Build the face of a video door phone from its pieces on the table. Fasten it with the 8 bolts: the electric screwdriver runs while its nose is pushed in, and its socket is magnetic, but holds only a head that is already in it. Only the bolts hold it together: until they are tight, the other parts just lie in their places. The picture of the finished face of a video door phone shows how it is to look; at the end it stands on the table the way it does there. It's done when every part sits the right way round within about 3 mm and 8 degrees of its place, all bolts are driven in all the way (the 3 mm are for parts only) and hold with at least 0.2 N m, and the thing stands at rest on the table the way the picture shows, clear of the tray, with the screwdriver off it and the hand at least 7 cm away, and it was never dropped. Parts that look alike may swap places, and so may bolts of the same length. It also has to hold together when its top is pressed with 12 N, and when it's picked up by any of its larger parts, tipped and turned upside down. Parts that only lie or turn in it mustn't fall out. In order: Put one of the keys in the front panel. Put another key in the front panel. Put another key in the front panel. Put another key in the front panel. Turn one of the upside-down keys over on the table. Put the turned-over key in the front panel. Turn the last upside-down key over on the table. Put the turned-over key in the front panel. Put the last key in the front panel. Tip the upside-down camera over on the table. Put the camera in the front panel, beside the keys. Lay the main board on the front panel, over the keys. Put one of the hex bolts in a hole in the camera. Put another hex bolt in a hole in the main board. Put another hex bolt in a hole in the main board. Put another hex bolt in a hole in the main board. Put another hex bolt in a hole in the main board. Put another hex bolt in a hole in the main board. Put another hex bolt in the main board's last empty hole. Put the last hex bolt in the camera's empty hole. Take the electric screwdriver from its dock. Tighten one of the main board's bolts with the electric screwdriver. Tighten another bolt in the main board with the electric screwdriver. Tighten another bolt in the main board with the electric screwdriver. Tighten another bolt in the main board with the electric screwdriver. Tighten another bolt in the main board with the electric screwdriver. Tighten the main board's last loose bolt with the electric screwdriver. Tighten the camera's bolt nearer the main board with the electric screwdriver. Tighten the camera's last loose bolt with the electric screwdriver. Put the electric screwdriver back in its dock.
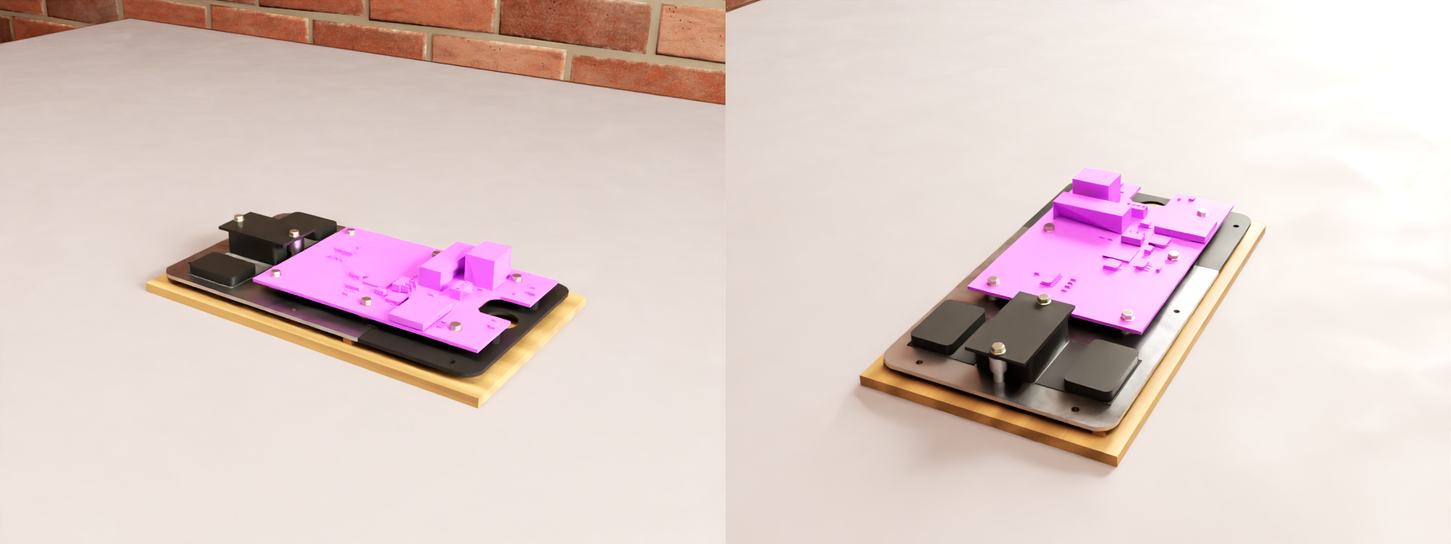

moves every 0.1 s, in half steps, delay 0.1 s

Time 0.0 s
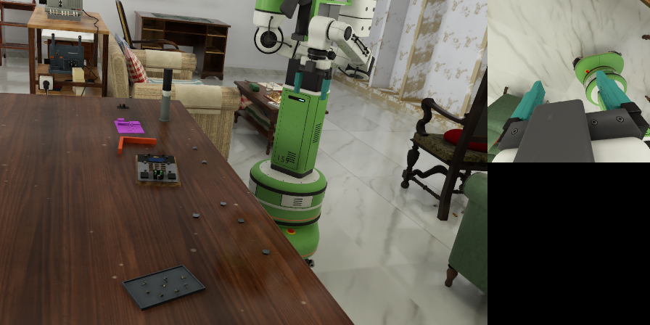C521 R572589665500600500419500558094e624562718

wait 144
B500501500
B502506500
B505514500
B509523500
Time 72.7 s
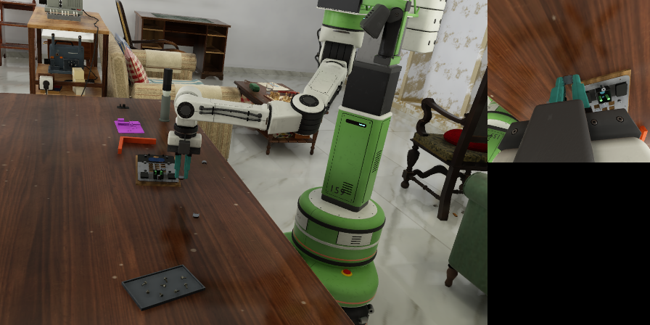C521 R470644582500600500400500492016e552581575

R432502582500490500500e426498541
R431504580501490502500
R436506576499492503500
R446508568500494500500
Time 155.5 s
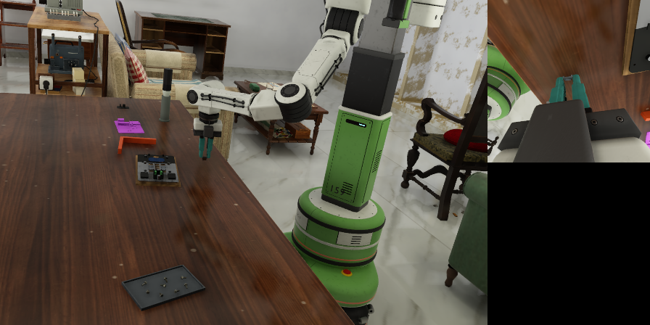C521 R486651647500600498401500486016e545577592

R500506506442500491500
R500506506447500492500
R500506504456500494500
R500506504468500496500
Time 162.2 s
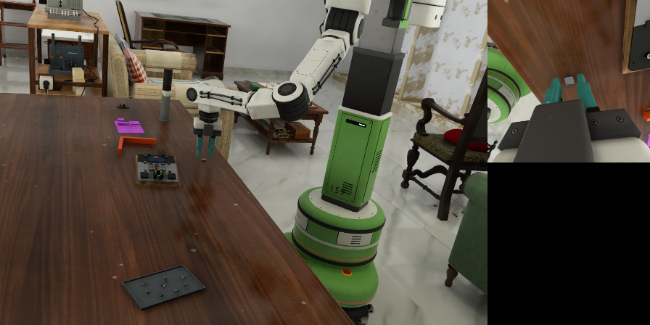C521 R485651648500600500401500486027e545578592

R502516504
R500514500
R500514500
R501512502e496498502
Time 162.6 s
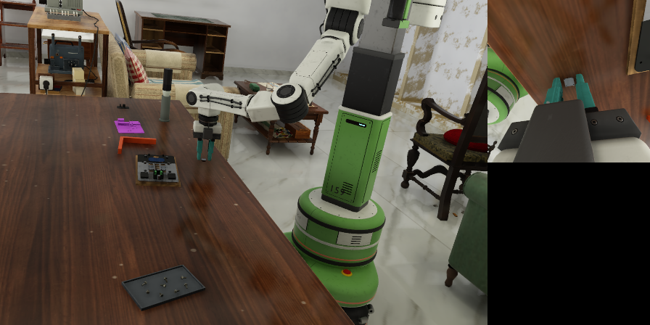C521 R485654649500600500401500486027e545580594

R501508502
R500504500
hold
hold
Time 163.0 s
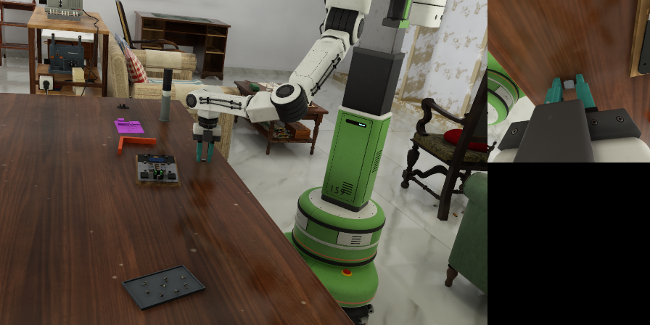C521 R485656649500600500401500486027e545579594

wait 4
R500500500
R500496500
R500492500
R500492500
R500494500
hold
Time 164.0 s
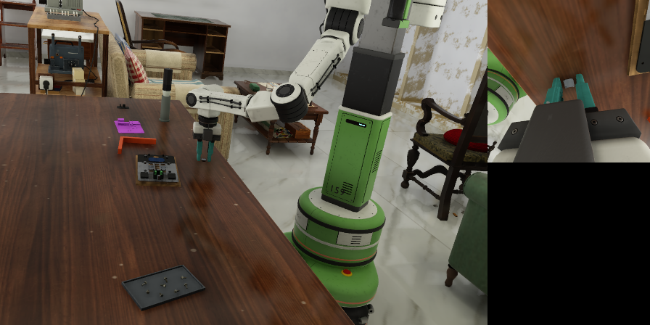C521 R485655649500600500401500486027e545579594

hold
R500498500500500500473
hold
hold
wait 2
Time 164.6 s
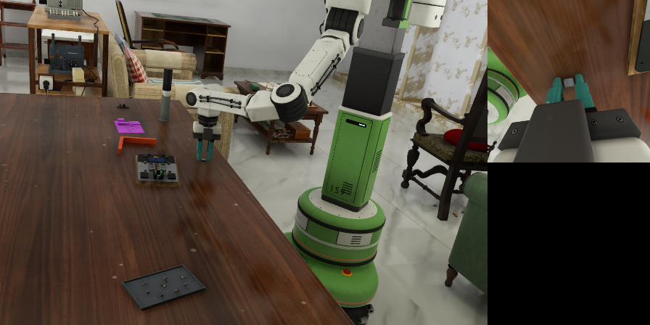C521 R485655649500600500401500486020e545579594

hold
hold
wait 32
R500498500
R500492500
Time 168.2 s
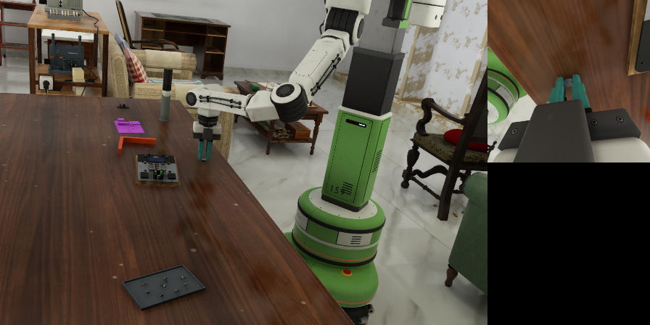C521 R485655649500600500401500486016e545579594

R497482497
R487474490
R476468478
R463466468
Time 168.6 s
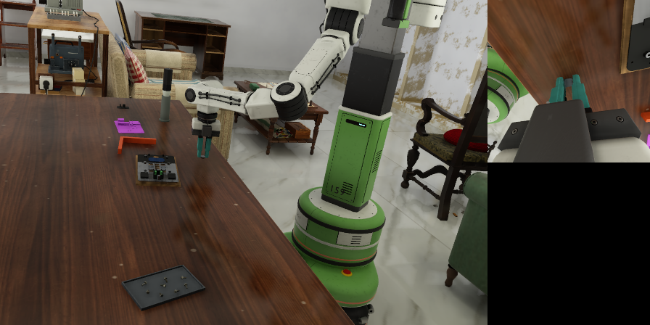C521 R484651648500600500401500486016e544578593

R450468458500498500500e479472491
R438474445500496500500
R431482438500496500500
R430490436e472476505
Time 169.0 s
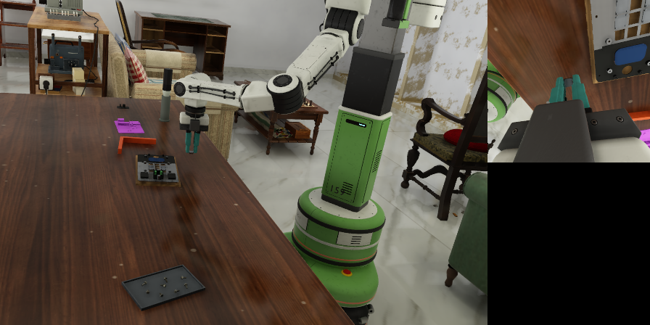C521 R474645639500600500401500485016e540572592

R431498438500498500500
R429502438499496503500
R434506445499496503500
R445508451e467484520
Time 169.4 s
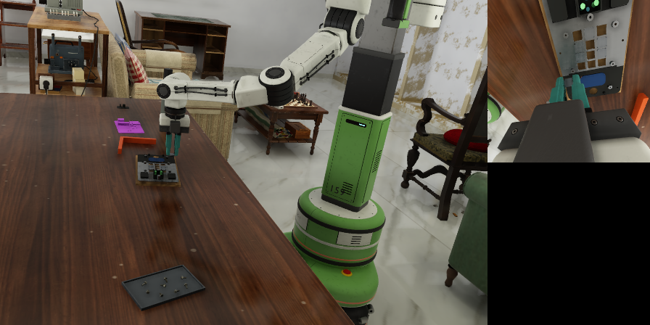C521 R457644624500600500402500482015e533568594

R458508461500498500500
R471504473
R483504485
R492500492
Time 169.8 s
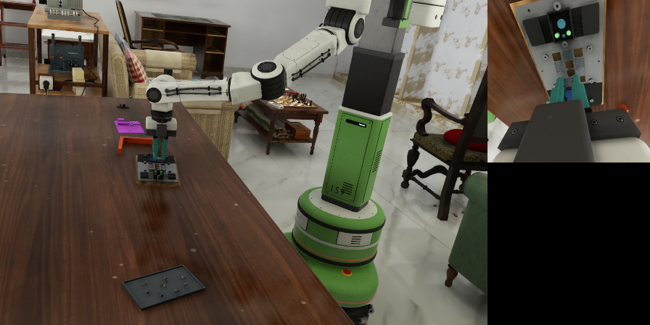C521 R449646617500600500402501481015e527566598

hold
hold
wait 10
R500502500
R500508500
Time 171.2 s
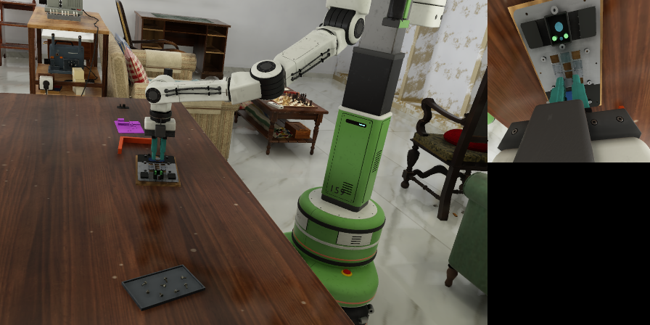C521 R449646616500600500402500481015e527566599

R501514502
R501518502
R500518500
R500516500
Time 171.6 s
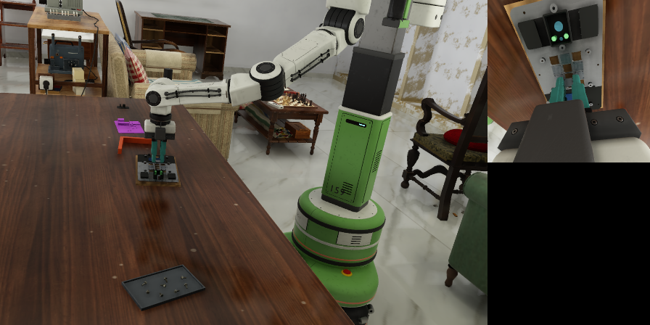C521 R449649616500600500402500481015e526567600

R500512500499500503500
R500508500
R500506500
R500504500
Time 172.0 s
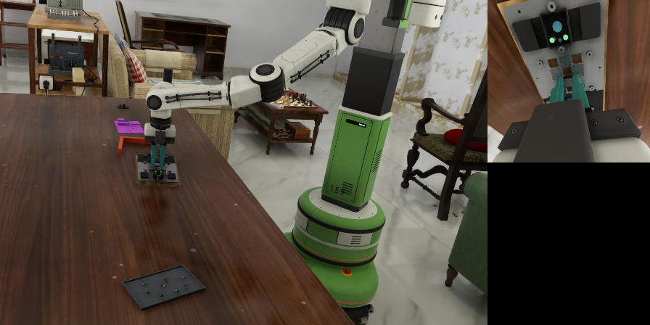C521 R449651616499600500402499481015e527568601

hold
R500500500
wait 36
R500500500500500500515
R500500500500500500506
hold
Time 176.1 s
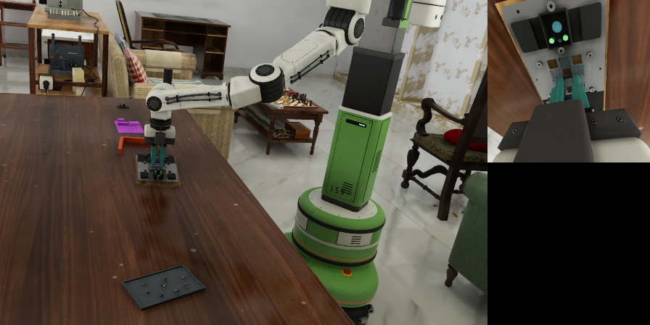C521 R449652616499600500402499481015e527569601

hold
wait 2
R500498500
R501492502
R501484502
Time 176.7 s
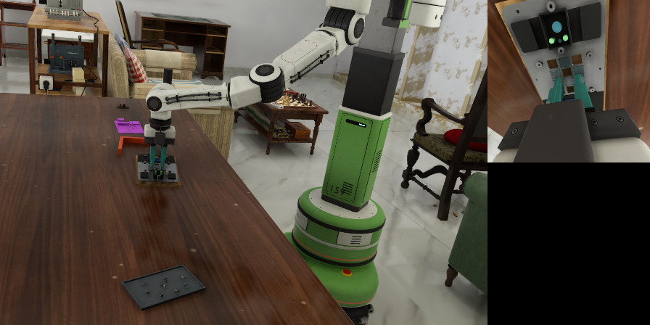C521 R449652616499600500402499481021e527569601

R500476500
R502470499
R500470500e497482488
R500476500
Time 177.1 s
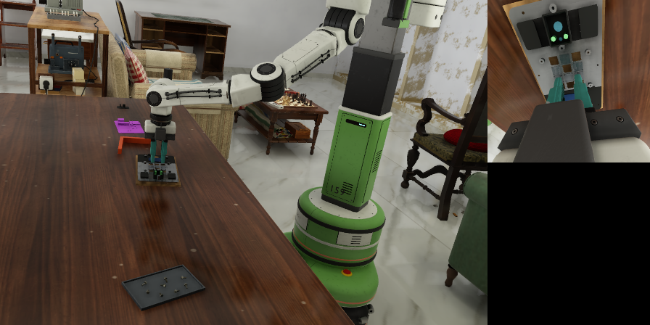C521 R449648616499600500402499481021e527567599

R500486500
hold
hold
hold
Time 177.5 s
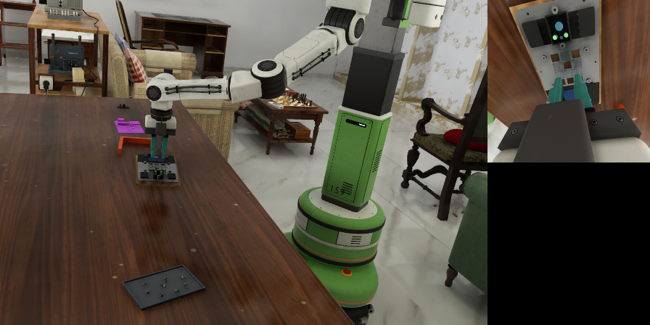C521 R449644616499600500402499481021e527565598

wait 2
B500496500
B499489500
B499481500
B499473500
